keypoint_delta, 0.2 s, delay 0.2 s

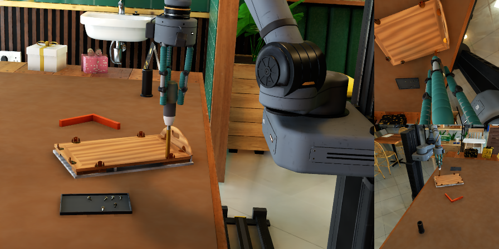R -22 346 1423, -3 100 0, 61 1 79, 37. Base. Camera 528, 2 28 96, 100 -6 0

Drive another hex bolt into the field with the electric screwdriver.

R500496500510501514490500486 B500500500
